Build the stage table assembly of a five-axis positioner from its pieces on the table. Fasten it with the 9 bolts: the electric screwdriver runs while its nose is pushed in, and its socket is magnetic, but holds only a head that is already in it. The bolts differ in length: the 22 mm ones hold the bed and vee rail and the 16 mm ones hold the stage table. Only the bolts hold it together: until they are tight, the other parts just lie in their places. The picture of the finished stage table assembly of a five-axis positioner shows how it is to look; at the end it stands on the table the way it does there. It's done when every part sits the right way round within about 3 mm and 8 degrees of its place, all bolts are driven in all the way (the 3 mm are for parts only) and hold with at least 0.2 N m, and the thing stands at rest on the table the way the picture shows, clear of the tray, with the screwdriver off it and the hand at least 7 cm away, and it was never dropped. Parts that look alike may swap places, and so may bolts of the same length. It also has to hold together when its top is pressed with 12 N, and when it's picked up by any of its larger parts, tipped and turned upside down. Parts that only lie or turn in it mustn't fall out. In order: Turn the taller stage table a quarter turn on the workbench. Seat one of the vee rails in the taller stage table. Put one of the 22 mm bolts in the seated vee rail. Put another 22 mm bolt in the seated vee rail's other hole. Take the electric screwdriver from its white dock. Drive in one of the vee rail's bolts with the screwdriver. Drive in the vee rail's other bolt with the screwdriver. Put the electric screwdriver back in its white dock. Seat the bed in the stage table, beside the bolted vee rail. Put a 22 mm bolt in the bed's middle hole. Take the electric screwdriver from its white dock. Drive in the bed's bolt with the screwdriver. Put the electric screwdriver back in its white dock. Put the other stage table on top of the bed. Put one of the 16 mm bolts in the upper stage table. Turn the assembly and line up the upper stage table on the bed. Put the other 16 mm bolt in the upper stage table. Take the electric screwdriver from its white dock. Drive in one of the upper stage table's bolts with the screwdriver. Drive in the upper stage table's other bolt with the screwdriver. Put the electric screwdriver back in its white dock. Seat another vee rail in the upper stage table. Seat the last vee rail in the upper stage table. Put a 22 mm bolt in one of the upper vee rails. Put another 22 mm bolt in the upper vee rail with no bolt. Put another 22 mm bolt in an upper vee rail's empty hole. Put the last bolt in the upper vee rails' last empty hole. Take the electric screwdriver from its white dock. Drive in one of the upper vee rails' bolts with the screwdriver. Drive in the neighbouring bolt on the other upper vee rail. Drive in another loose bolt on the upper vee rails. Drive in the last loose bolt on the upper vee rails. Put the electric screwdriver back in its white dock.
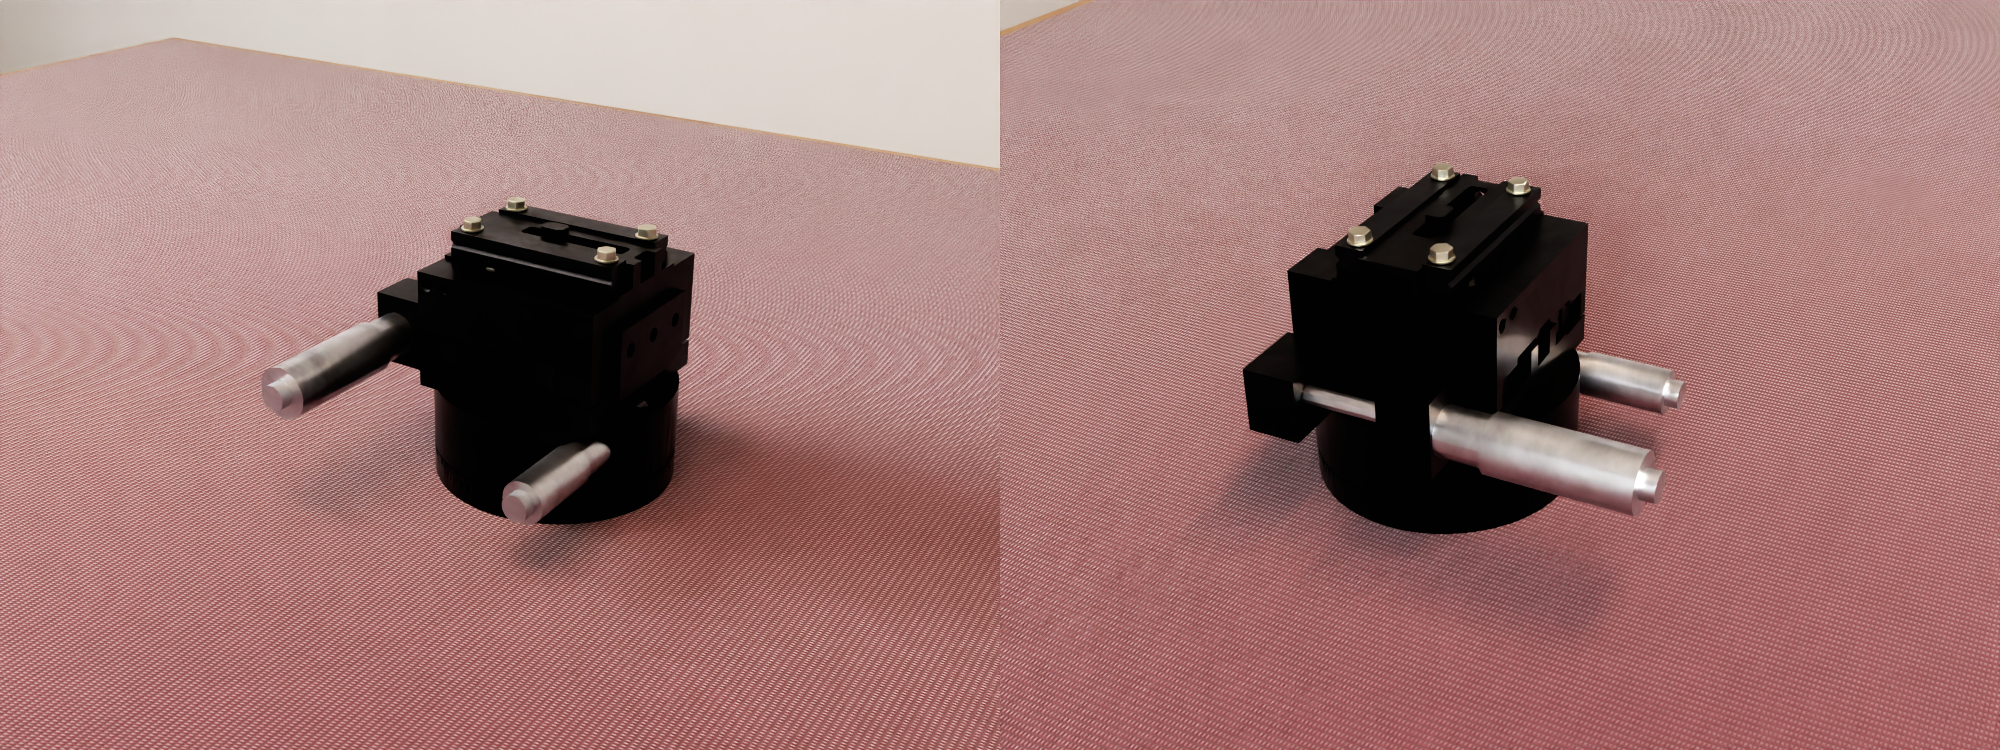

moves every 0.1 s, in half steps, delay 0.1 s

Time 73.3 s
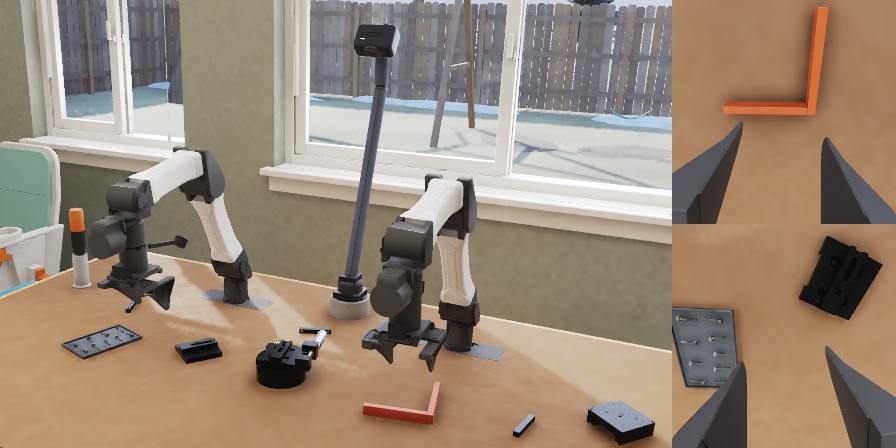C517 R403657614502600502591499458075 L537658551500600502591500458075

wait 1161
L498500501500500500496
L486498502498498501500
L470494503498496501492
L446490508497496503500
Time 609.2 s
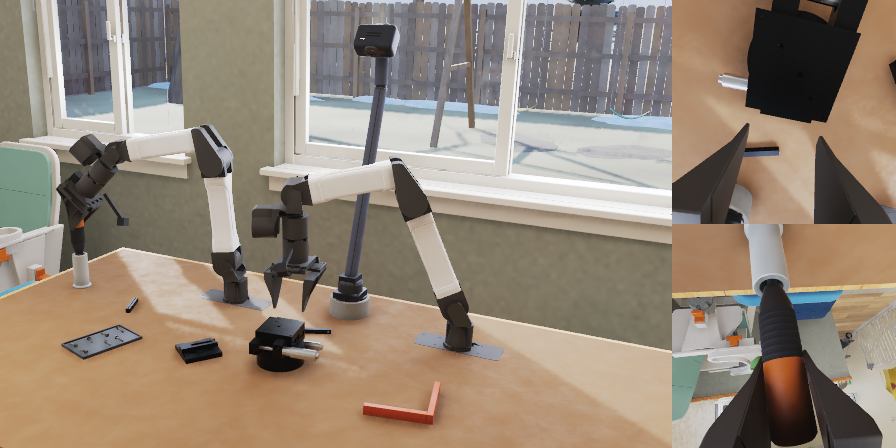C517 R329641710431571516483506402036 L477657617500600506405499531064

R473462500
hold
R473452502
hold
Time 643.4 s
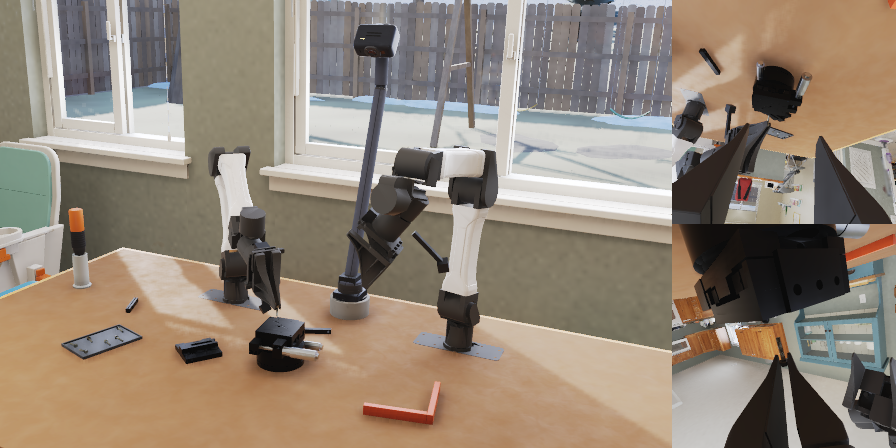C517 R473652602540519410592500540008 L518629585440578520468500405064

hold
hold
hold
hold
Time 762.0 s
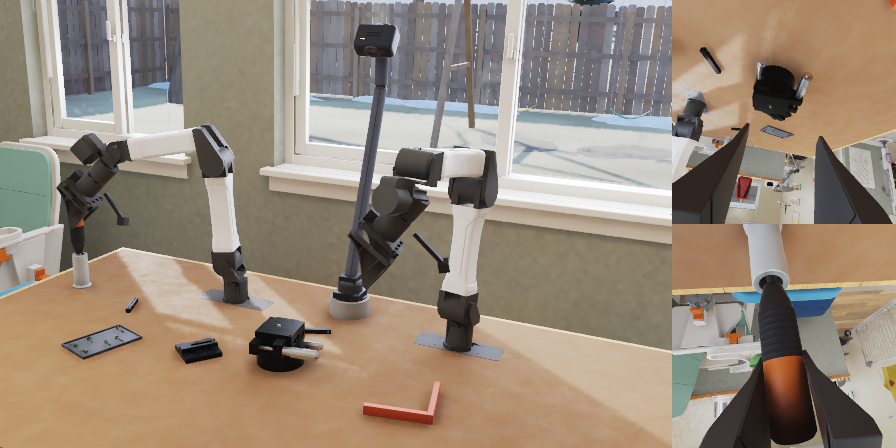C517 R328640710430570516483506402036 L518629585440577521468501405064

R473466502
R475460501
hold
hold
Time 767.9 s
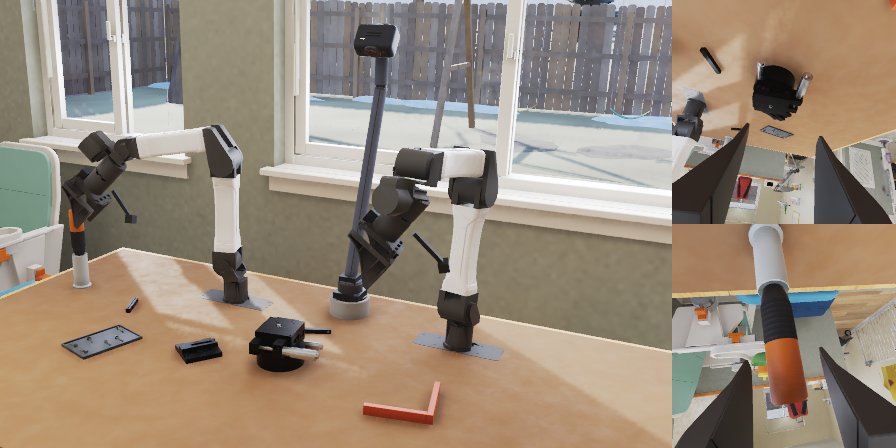C517 R335637708430570516483506402065 L518629585440577521468501405064

R563484433494490495500
R573506411491486492490
R582522400490484488500
R587528402490484486494
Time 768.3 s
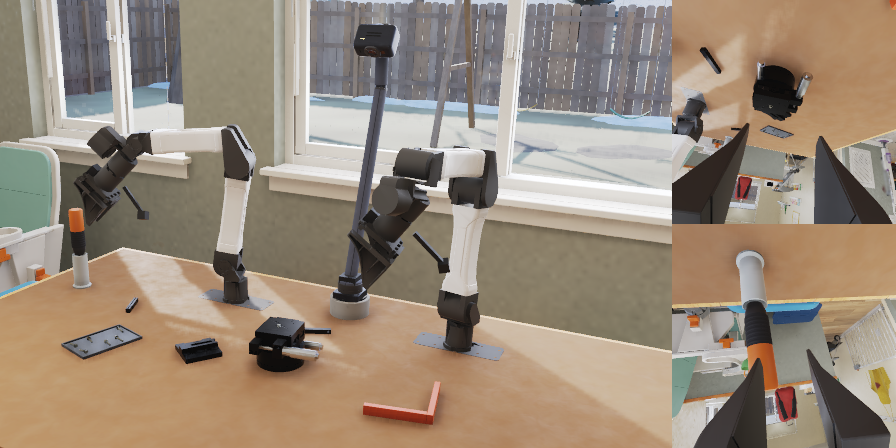C517 R346634696432572509489503401043 L518629585440577521468501405064

R591530407490484486500
R592536411491484484500
R590542412493484483500
R585546409492482481500
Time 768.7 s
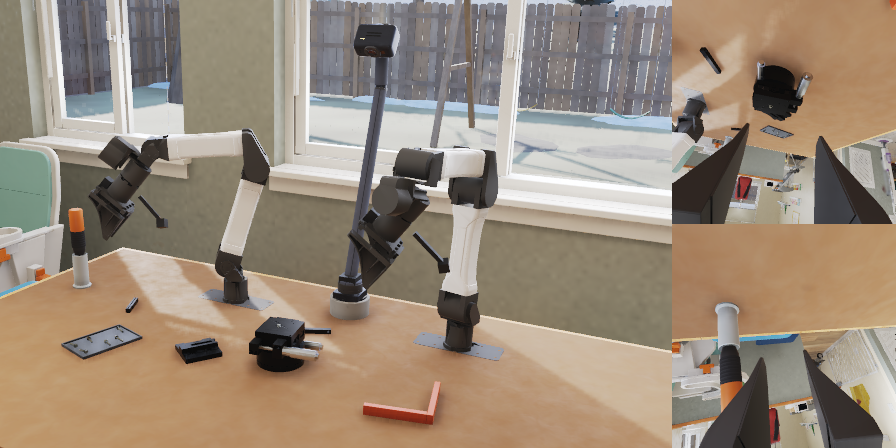C517 R361639680437578498499497400037 L518629585440577521468501405064

R582546404494480481500
R578546401496478480500
R578544399498476480500
R584544405500476479500
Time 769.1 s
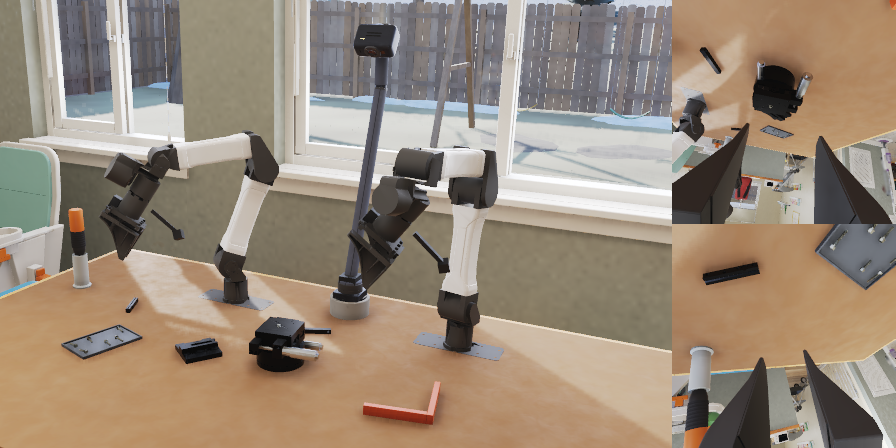C517 R374647663447584488511492401037 L518629585440577521468501405064

R592544411504476478500
R601548419506476477500
R607546426508476479500
R611544431511476480500
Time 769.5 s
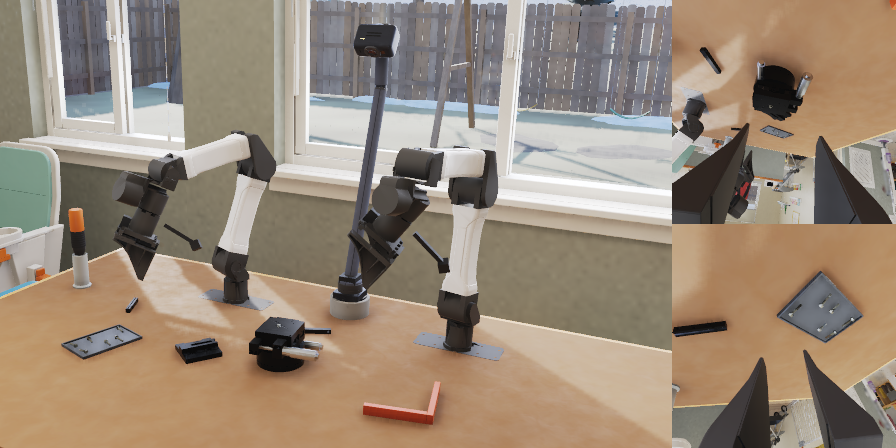C517 R389654647460590481524491403037 L518629585440577521468501405064

R610540429513476481500
R601536421516476485500
R592530411517478487500
R583524403514480492500
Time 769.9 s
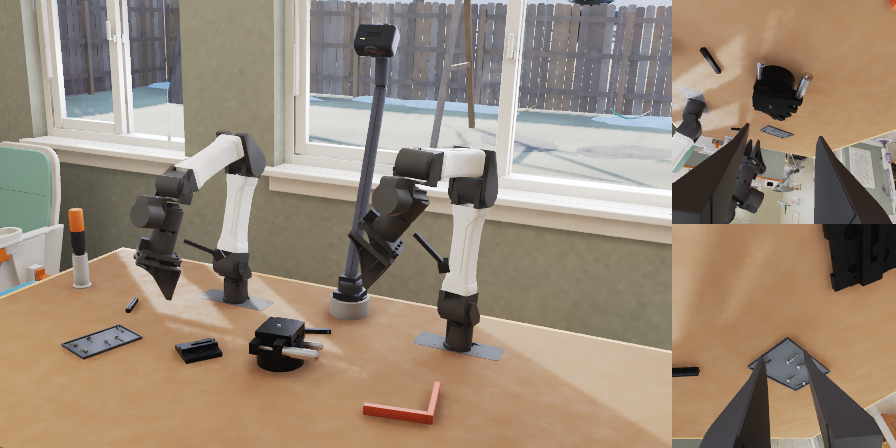C517 R407661634473595483537494407037 L518629585440577521468501405064

R579526403513482494500
R574528415513484496500
R566530430511486497500
R554530450510490497500
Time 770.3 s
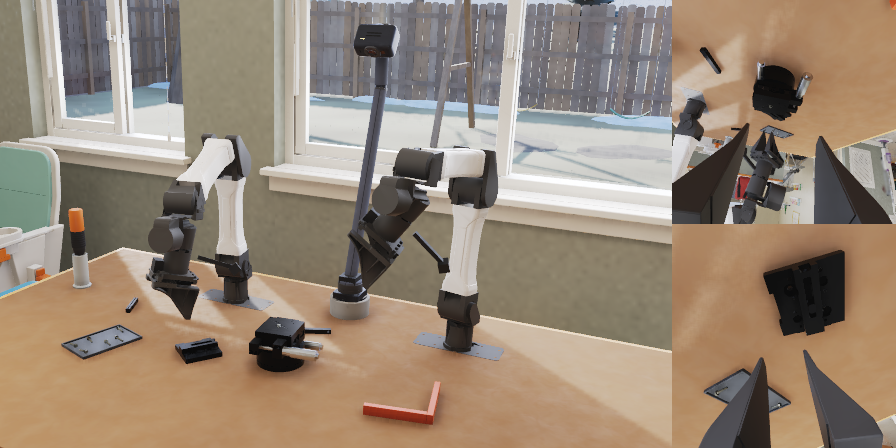C517 R420665618478597488546499411037 L518629585440577521468501405064

R539536469506492500500
R523538485
R510534493
R504526499
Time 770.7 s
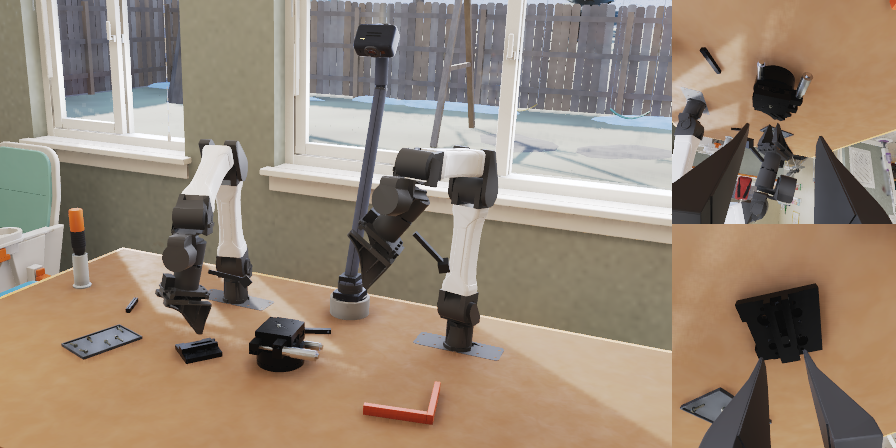C517 R427671612479597490550502414037 L518629585440577521468501405064

R501518502
hold
hold
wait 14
R502516501502500499500
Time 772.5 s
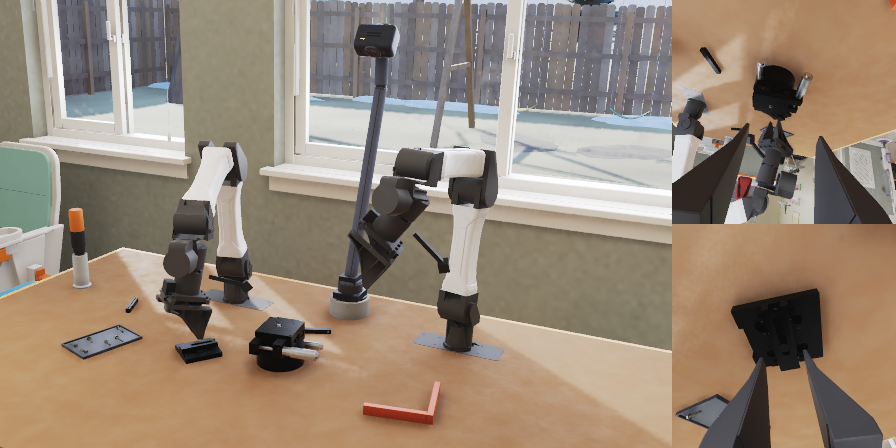C517 R427673612479597489550501414037 L518629585440577521468501405064

R504528501
R506534500
R504532501
R504524501
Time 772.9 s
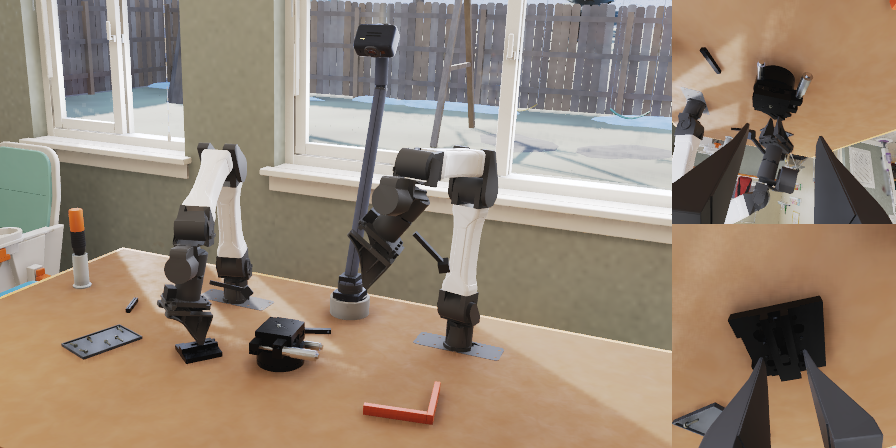C517 R427677612479597490550502414037 L518629585440577521468501405064

hold
hold
hold
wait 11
R500506500502500499464
